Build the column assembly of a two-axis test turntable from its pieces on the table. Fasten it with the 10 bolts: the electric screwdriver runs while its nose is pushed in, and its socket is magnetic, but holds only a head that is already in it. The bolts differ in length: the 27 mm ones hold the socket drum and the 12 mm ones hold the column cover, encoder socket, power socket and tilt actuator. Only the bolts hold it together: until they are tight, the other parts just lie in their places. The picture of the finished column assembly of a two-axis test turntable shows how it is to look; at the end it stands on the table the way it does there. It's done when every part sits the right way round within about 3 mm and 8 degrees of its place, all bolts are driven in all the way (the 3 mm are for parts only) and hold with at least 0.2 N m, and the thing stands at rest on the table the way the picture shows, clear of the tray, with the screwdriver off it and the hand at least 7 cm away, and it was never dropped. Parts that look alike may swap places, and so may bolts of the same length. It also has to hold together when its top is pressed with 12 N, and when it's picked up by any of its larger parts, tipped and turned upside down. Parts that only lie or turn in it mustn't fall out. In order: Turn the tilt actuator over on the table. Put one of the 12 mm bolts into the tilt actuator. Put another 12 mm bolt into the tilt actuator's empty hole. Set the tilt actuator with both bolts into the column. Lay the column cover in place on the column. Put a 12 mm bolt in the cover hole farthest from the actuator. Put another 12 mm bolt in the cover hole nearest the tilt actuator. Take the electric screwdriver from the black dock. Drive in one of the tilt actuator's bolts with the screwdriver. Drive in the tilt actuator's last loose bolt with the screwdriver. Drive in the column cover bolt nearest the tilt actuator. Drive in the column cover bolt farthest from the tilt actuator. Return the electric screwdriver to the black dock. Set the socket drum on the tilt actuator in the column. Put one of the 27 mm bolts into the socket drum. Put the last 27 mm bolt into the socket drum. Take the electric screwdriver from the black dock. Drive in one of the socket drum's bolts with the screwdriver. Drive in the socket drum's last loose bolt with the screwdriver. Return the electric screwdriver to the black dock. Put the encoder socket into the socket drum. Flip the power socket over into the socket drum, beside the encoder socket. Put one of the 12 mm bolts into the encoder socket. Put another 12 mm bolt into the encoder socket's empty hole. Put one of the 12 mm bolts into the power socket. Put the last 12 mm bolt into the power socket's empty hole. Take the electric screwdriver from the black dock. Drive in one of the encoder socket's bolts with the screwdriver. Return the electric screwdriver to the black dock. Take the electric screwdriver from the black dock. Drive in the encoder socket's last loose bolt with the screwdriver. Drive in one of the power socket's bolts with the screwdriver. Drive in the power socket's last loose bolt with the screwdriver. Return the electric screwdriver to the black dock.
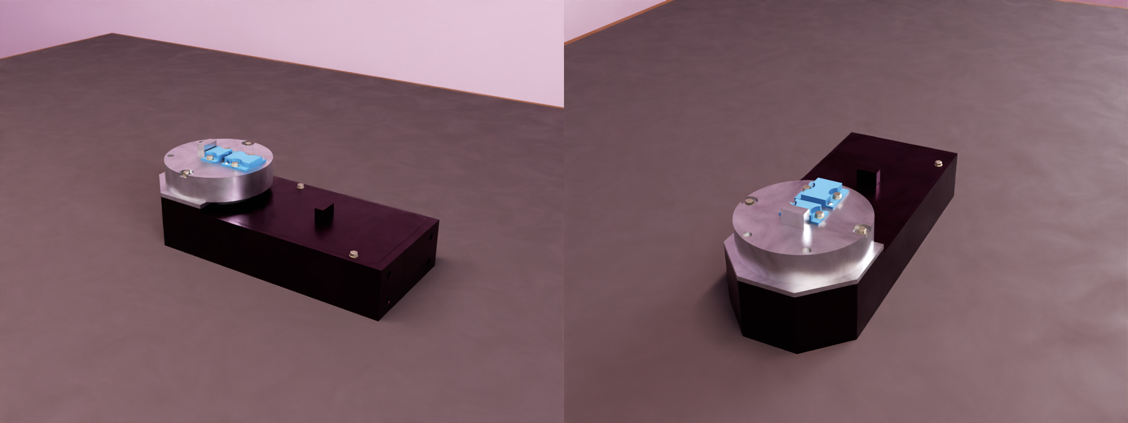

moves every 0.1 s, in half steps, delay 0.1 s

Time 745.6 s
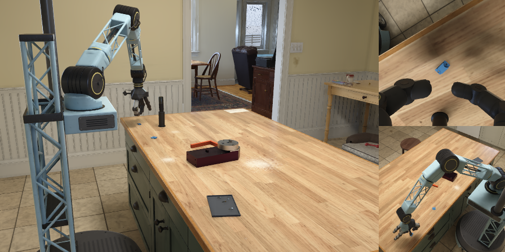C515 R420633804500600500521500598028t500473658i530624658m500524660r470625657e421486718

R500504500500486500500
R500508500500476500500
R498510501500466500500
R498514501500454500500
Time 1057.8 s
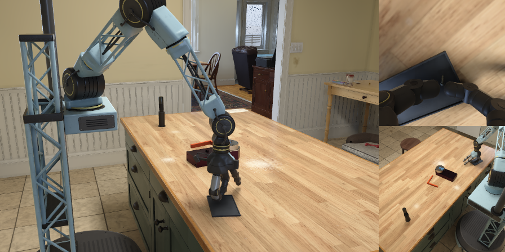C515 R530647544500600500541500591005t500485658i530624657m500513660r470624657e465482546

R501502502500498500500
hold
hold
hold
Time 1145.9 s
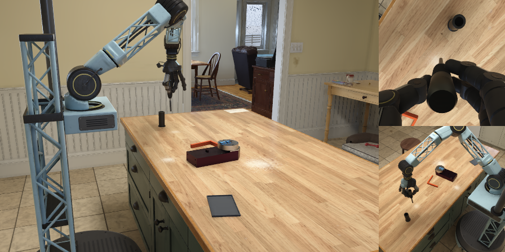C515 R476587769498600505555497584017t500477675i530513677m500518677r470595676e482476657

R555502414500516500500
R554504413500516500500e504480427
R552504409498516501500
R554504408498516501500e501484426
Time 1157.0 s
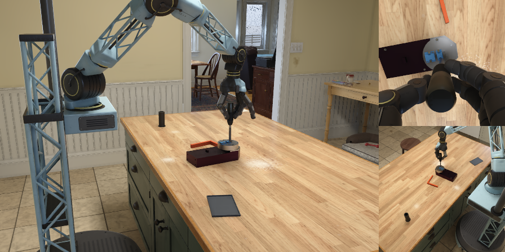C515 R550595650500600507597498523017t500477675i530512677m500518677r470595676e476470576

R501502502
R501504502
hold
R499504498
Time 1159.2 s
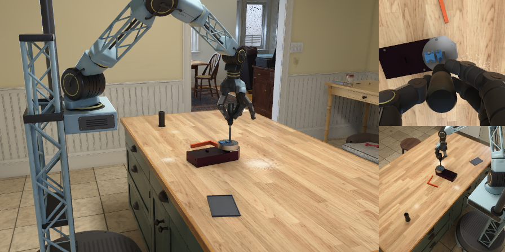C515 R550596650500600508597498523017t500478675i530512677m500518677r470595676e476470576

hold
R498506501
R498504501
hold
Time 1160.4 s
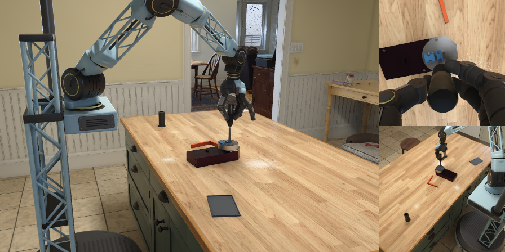C515 R550597650500600508597498523016t500478675i530512677m500518677r470595676e476471577

hold
R500508500
hold
hold
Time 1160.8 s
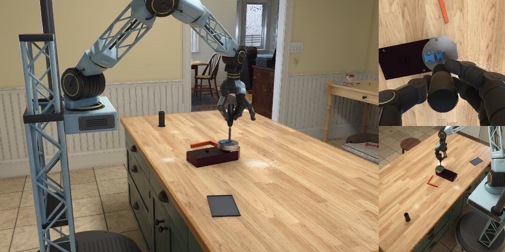C515 R550597650500600508597498523016t500478675i530512677m500518677r470595676e476471577

hold
hold
hold
R500508500
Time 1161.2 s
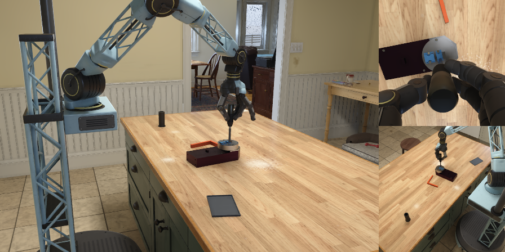C515 R550597650500600508597498523016t500478675i530512677m500518677r470595676e476471577

hold
hold
hold
hold
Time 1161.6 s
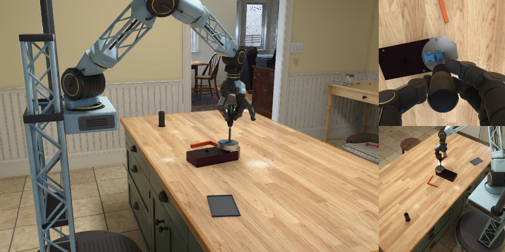C515 R550598650500600508597498523016t500478675i530512677m500518677r470595676e477471577

Ri500487494
R499508498
hold
hold
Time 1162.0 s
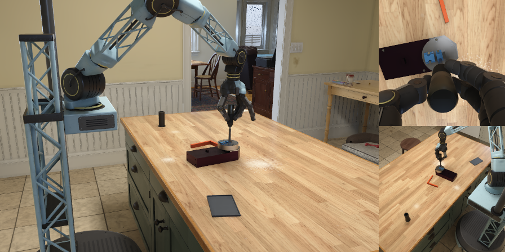C515 R550598650500600508597498523016t500478675i530512677m500518677r470595676e477471577

Rt500517494
hold
R500508500
hold
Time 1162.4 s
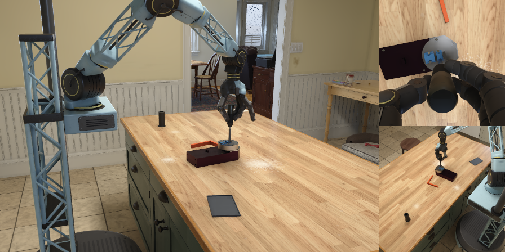C515 R550598650500600508597498523016t500478675i530512677m500518677r470595676e477471577

hold
hold
hold
hold
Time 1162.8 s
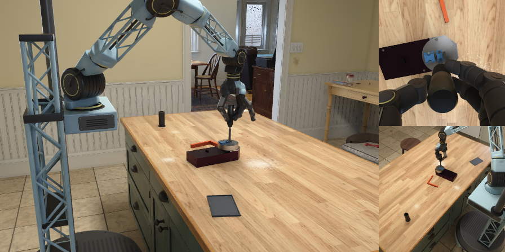C515 R550598650500600508597498523016t500478675i530512677m500518677r470595676e477471577

R498508501
hold
hold
hold
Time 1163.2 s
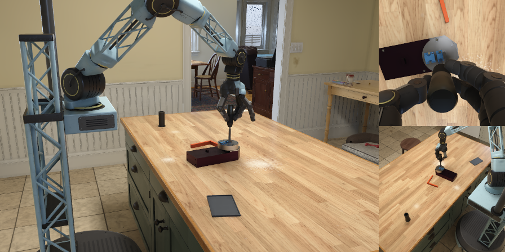C515 R550598650500600508597498523016t500478675i530512677m500518677r470595676e477471577

hold
hold
R500508500
hold
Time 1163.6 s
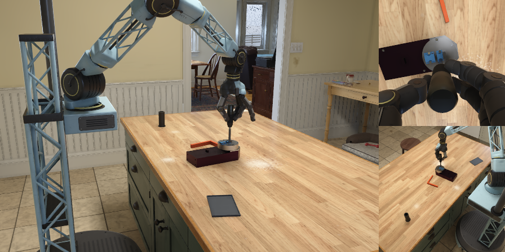C515 R550598650500600508597498523016t500478675i530512677m500518677r470595676e477471577

hold
hold
hold
hold
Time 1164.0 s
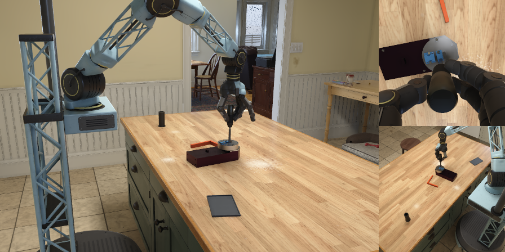C515 R550598650500600508597498523016t500478675i530512677m500518677r470595676e477471577

R501508502
hold
hold
hold
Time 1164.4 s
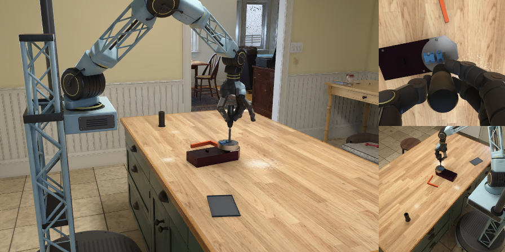C515 R550599650500600508597498523016t500478675i530512677m500518677r470595676e477471577

hold
Ri500488495
hold
Re435370780
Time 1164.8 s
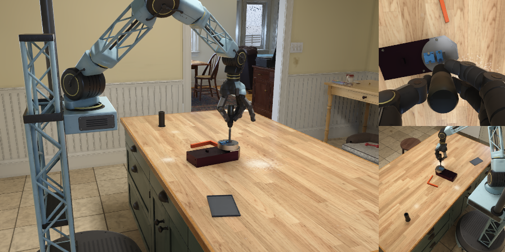C515 R550599650500600508597498523016t500478675i530512677m500518677r470595676e477472577

hold
R509494499t500518493i500487495m500487496
R521478489
R528470485
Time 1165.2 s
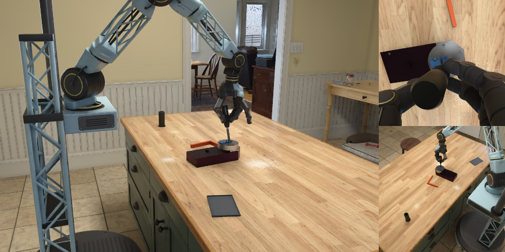C515 R547601652495600507597503525015t500477675i530511676m500515675r470595676e474462595

R524462492
R510468496
R501484494i500486494m500487495
hold
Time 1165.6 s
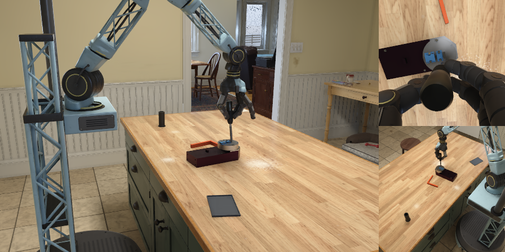C515 R550595650500600508597498522015t500478675i530512677m500516676r470595676e467454611

R499494503
hold
hold
hold
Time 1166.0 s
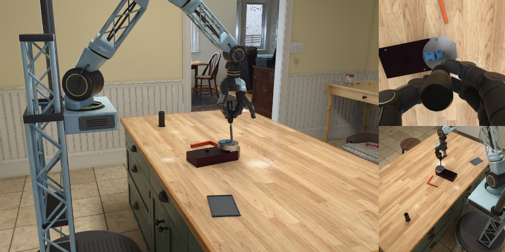C515 R550595650500600508597498523015t500478675i530512677m500516676r470595676e466453612

Rt500517493
Ri500485493
hold
hold
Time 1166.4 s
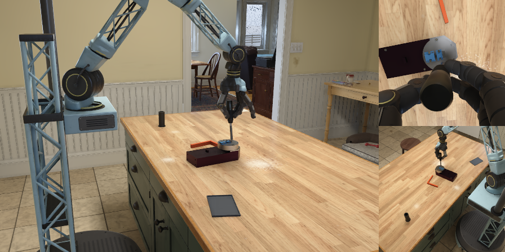C515 R550595650500600508597498523015t500478675i530512677m500516676r470595676e466453612

hold
hold
hold
hold
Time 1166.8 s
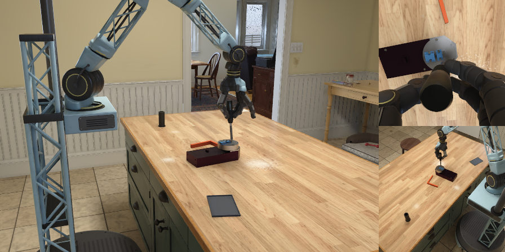C515 R550595650500600508597498523015t500478675i530512677m500516676r470595676e466453612

hold
hold
Rm500486495
hold
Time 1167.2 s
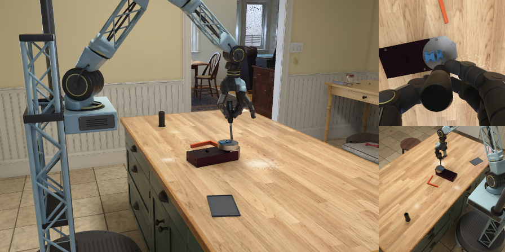C515 R550595650500600508597498523015t500478675i530512677m500516676r470595676e466453612

hold
hold
hold
Rm500486494
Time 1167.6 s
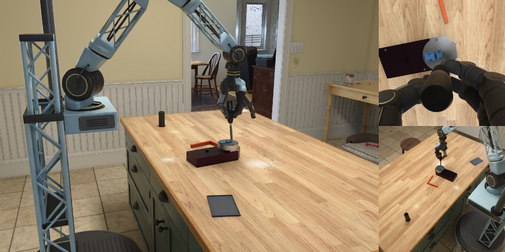C515 R550595650500600508597498523014t500478675i530512677m500515676r470595676e466453612

hold
hold
hold
hold
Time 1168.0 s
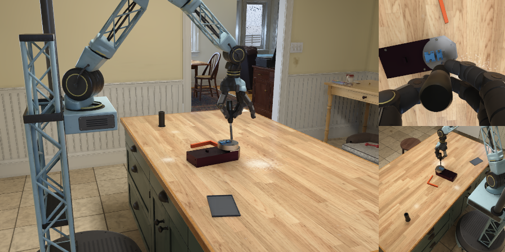C515 R550595650500600508597498523014t500478675i530512677m500515676r470595676e466453612

hold
hold
hold
hold
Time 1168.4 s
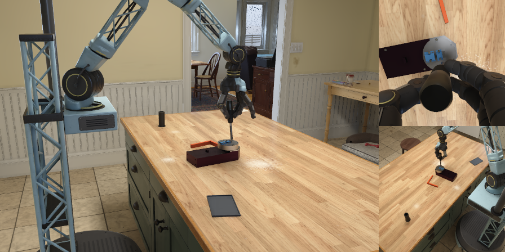C515 R550595650500600508597498523014t500478675i530512677m500515676r470595676e466453612

hold
Rt500517494
hold
hold
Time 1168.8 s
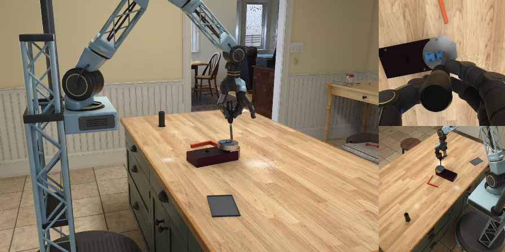C515 R550595650500600508597498523015t500477675i530512677m500515676r470595676e466453612

hold
hold
hold
hold
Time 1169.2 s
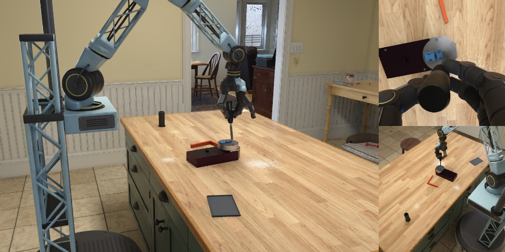C515 R550595650500600508597498523015t500477675i530512677m500515676r470595676e466453612

hold
hold
hold
hold
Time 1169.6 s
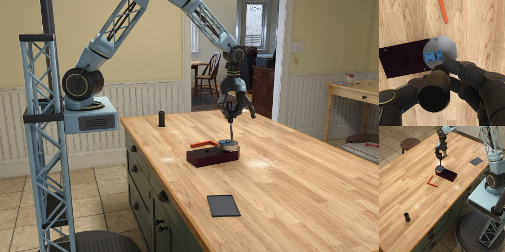C515 R550595650500600508597498523015t500477675i530512677m500515676r470595676e466453612

hold
hold
hold
hold
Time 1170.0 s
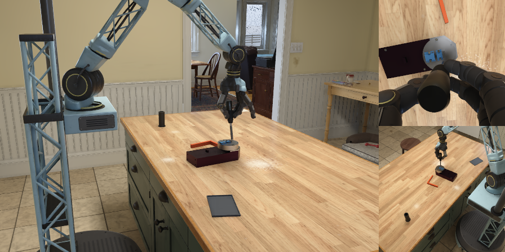C515 R550595650500600508597498523015t500477675i530512677m500515676r470595676e466453612

hold
hold
hold
Rm500486494
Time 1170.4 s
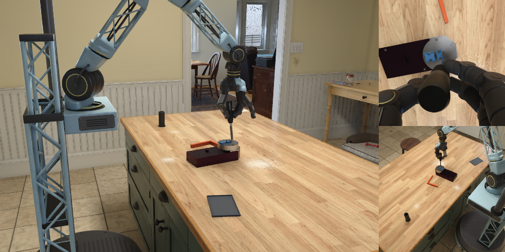C515 R550595650500600508597498523015t500477675i530512677m500515676r470595676e466453612

hold
hold
hold
hold
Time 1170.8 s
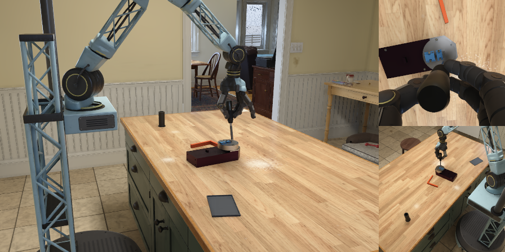C515 R550595650500600508597498523015t500477675i530512677m500515676r470595676e466453612

hold
hold
hold
hold
hold
hold
hold
hold
Ri500486494
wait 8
Rm500485494
Rt500517494
hold
hold
hold
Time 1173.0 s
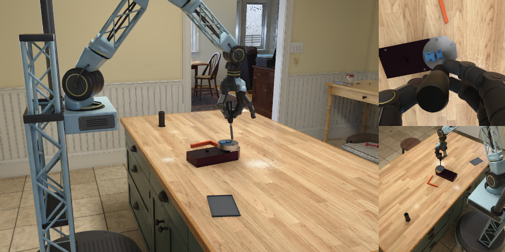C515 R550595650500600508597498523015t500477676i530511677m500515676r470595676e466453612

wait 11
Ri500487494
hold
hold
hold
Rm500486493
hold
hold
hold
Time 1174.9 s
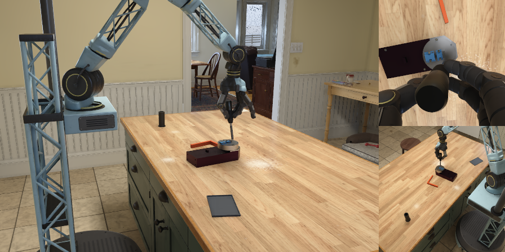C515 R550595650500600508597498523015t500476676i530511676m500515676r470595676e466453612

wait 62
Ri500488495
Rm500485493
hold
hold
hold
hold
hold
hold
hold
hold
hold
hold
hold
hold
hold
hold
hold
hold
hold
hold
hold
hold
hold
hold
hold
hold
hold
hold
hold
hold
hold
hold
hold
hold
hold
hold
hold
hold
hold
hold
hold
hold
hold
hold
hold
Rt500518493
hold
hold
hold
hold
hold
hold
hold
hold
hold
hold
hold
hold
hold
hold
hold
hold
hold
hold
hold
hold
hold
hold
hold
hold
hold
hold
hold
hold
hold
hold
R498494501
R498488504
R492482510500498500500
R487478520501496502500
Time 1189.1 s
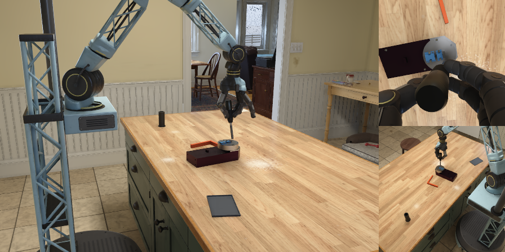C515 R550594650500600508597498523015t500476676i530511676m500515676r470595676e466453612

R477478535499492503500
R470482551499490503500
R463486563501488502500
R460492569501488502500
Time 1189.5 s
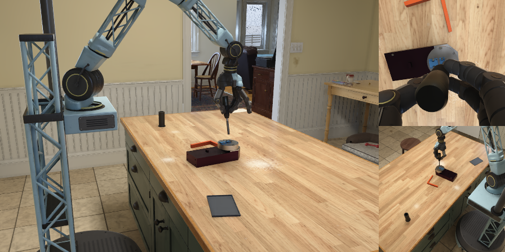C515 R546590657498600507596499527015t500476676i530511677m500515676r470595676e463451614

R457498571501488502500
R454502571499486503500
R454500571501486502500
R457498571502486503500
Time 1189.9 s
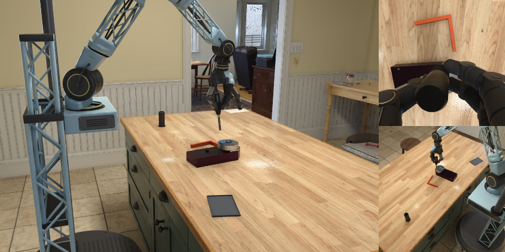C515 R537590672497600507593500536015t500476676i530511677m500515676r470595676e461449620

R457498571502488503500e501502521
R456500570501488502500
R456498570501486502500
R456498570499486503500
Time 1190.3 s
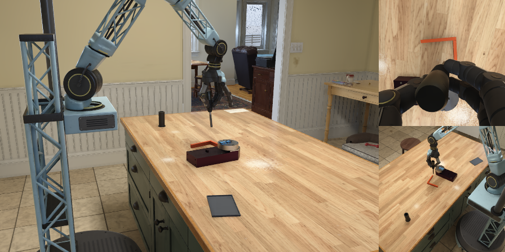C515 R528590687495600507589501545015t500476676i530511677m500515676r470595676e460449625

R459498570500488504500
R457498571502488503500
R457498571501486502500
R457500571501486502500
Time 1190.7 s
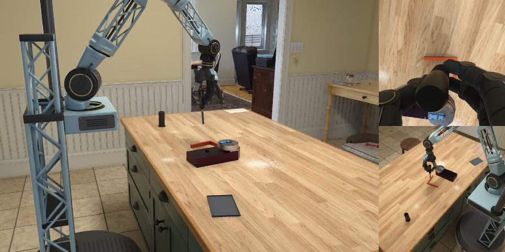C515 R518589702492599507585503553015t500477676i530511677m500515676r470595676e460450632

R459502570501486502500e508510528
R456502570501488502500
R454500571501488502500
R453498572500486504500
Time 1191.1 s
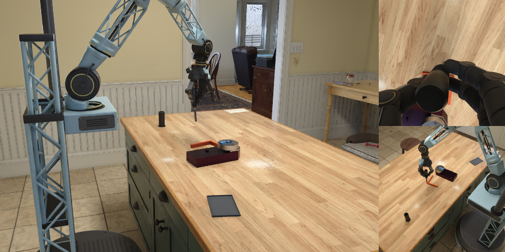C515 R509590717490599506579504562015t500477676i530511677m500515676r470595676e461452639

R455498572500486504500
R455500572501486502500
R452498574501486502500
R453498572501488502500
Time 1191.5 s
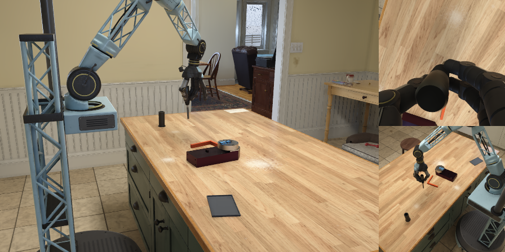C515 R500590732488599505572506569015t500477676i530511677m500515676r470595676e462454647

R456498570501488502500e506518541
R455500568499486503500
R456500570499486503500
R457498571501488502500
